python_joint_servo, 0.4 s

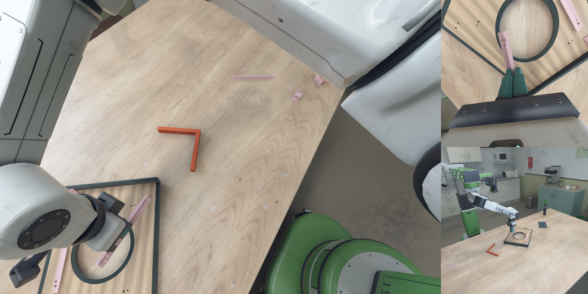R joints 14 101 -119 107 -88 59 -4, 668 224 93, 0 0 -100, 100 6 0, 6. Torso joints 393. Base. Head -57 63. Camera 476 142 533, 24 -38 -89, -84 -54 0
arm.servo_j([0.244, 1.758, -2.084, 1.869, -1.528, 1.031, -0.068])
arm.gripper.move(0.006)
torso.move(0.393)
base.move(0.000, 0.000, 0.000)
head.move(-1.000, 1.104)

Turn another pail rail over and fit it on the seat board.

arm.servo_j([0.256, 1.735, -2.068, 1.797, -1.513, 1.052, -0.744])
